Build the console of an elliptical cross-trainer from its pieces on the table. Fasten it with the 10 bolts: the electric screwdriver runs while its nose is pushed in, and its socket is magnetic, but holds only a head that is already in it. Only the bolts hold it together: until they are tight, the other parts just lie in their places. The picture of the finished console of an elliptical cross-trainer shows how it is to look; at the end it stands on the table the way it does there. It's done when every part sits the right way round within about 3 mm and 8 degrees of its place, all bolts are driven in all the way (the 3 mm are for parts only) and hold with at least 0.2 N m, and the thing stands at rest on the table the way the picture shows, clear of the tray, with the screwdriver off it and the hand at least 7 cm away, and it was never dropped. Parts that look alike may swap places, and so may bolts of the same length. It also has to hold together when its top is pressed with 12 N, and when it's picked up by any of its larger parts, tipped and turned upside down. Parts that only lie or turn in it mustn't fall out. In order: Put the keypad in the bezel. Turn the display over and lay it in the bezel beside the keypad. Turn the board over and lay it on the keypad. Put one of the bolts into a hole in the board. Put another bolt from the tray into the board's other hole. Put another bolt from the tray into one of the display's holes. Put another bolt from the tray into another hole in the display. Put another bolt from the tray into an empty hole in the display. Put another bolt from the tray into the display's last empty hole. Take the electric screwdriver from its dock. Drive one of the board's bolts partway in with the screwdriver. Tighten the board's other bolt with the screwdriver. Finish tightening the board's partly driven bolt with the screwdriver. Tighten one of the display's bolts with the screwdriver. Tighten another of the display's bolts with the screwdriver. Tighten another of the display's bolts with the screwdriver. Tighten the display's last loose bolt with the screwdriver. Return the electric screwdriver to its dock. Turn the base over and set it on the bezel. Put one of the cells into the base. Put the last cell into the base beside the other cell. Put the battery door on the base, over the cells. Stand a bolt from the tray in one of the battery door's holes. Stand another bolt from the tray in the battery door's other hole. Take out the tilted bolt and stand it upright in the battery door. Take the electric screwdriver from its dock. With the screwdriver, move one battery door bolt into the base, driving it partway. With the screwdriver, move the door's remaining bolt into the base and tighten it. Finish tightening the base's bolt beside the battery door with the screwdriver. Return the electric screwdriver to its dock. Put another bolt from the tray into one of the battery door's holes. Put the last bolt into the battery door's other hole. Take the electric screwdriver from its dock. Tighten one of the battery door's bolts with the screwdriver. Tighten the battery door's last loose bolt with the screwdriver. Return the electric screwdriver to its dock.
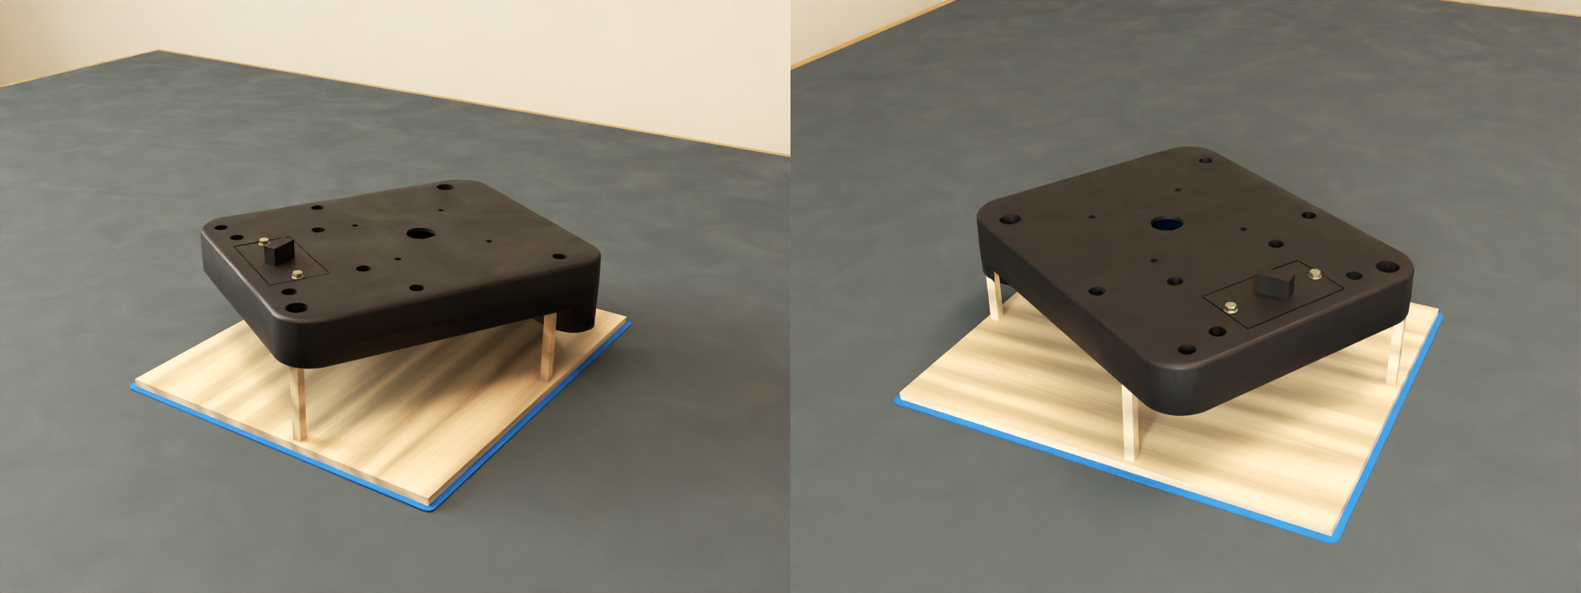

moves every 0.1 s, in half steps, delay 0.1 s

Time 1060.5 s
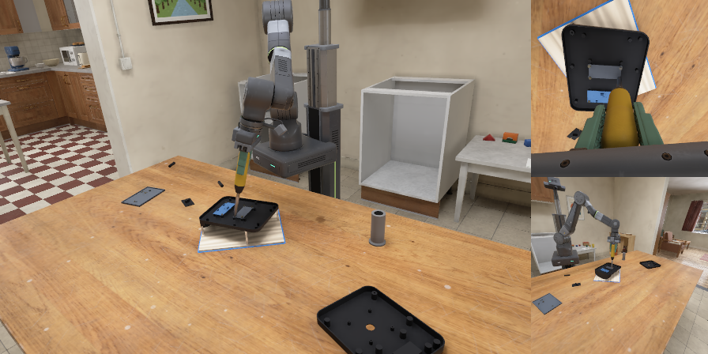C523 R476606503474596502476495403034e511505579

R499500504496522501500
R499500504494532501500
R497500504492534501500
R498500502490534502500
R498500500490534500500
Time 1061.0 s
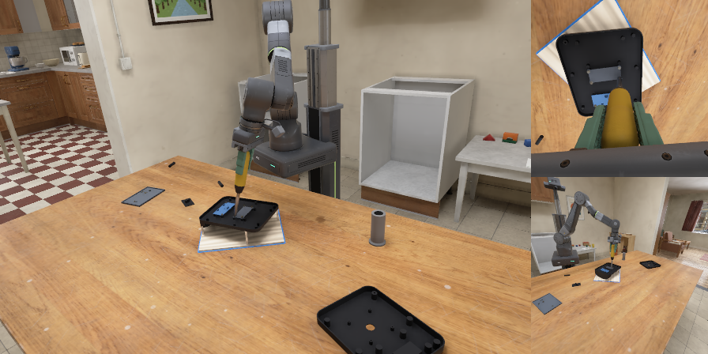C523 R476606503474596503456491411034e511505579

R498500498492534501500
R500498500492534501500
R502498502490536500500
R499498504490536500500
R499498504494526499500
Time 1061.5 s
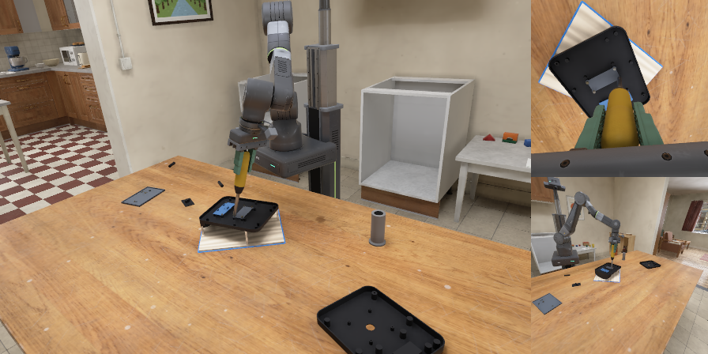C523 R476606502474596503429483432034e511505578

R500498502498512500500
hold
hold
hold
hold
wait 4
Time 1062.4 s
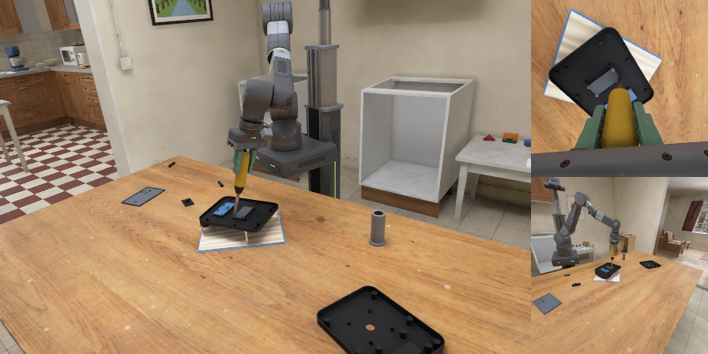C523 R476606502474597504421481441034e511505578

hold
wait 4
R495498503499500496500
R488496502500500490500
R482494501498500486500
R479494503498500486500
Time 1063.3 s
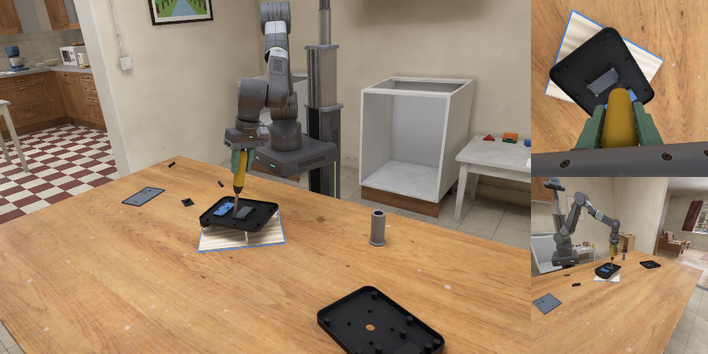C523 R474606502479598504420485441034e509505578

R479496503498500486500
R479496503498500486500
R479498503498500486500
R479498503498500486500
R481498503498500488500
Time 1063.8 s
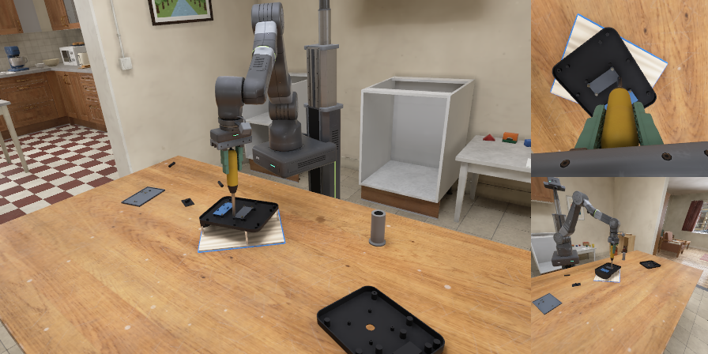C523 R468605503494600503419497442034e503506578

R486498502499500492500
R492498501499500496500
R498498502
hold
hold
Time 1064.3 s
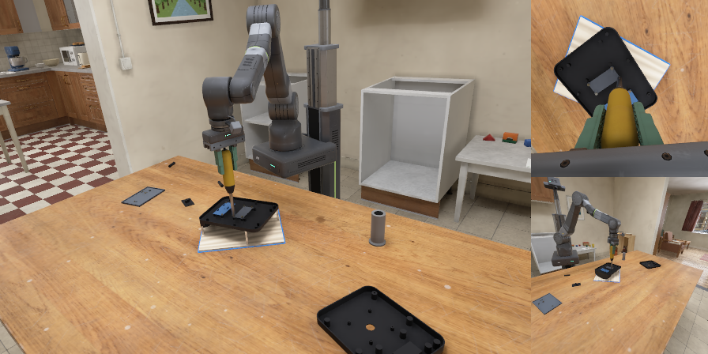C523 R465605503500600503419502442034e500507577

hold
hold
hold
hold
hold
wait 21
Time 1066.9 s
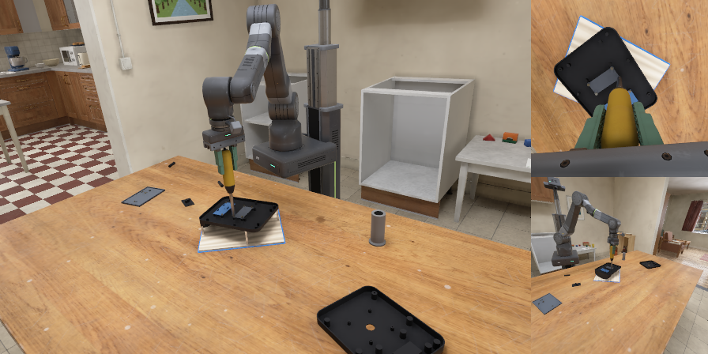C523 R465605503500600503419502442034e500507578

hold
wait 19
R500500502
R500502502
R500506502
hold
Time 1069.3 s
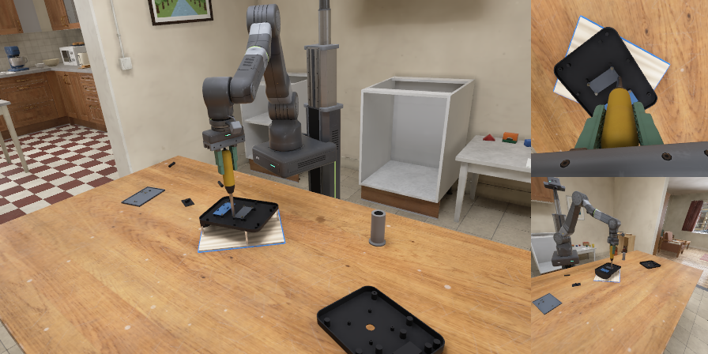C523 R465605503500600503419502442034e500507578

hold
R500504502
R500506500
hold
hold
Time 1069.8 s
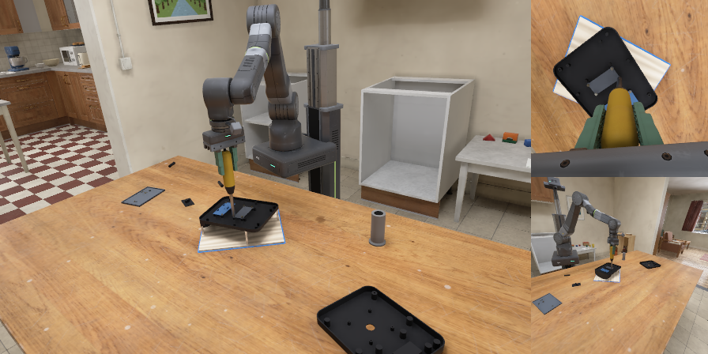C523 R465606503500600503419502442034e500507577

R500506502
hold
hold
hold
hold
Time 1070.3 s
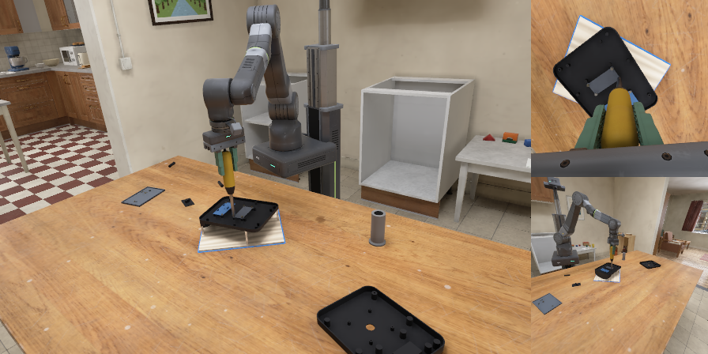C523 R465606503500600503419502442034e500507577

hold
R500506502
hold
hold
hold
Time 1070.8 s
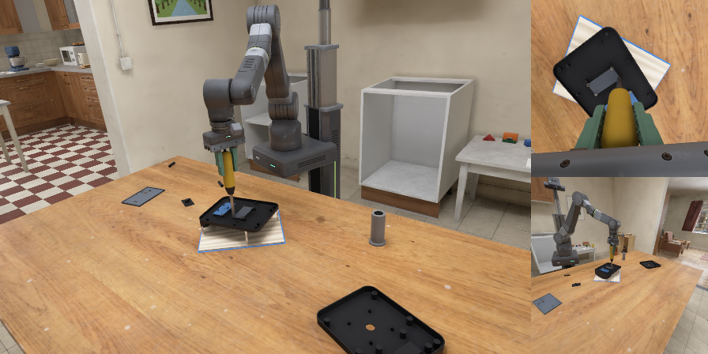C523 R465606503500600503419501442034e500507577

R500506502
hold
hold
R500506502
hold
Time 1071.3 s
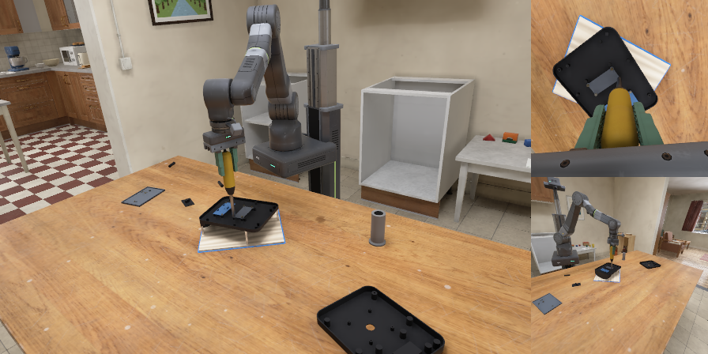C523 R465606503500600503419501442034e500507577

hold
R500506500
hold
R500508502
hold
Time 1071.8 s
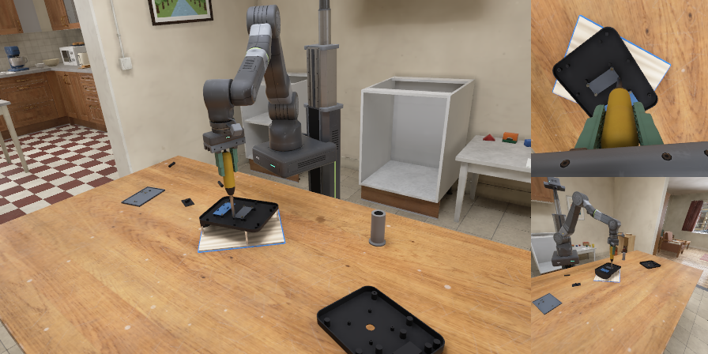C523 R465607503500600503419502442034e500508577

hold
hold
hold
hold
hold
